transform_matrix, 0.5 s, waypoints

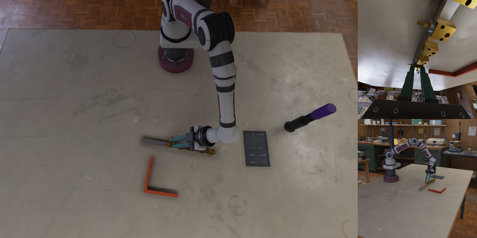R 426 5 51, 0 -65 -76, 100 0 0, 14. Camera 559 9 781, -30 1 -95, -1 100 1
matrix: -0.002 1.000 0.001 0.426 0.762 0.002 -0.648 0.005 -0.648 -0.001 -0.762 0.051; gripper: 0.014

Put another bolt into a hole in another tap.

matrix: -0.001 1.000 0.002 0.426 0.763 0.003 -0.646 0.005 -0.646 0.001 -0.763 0.051; gripper: 0.013
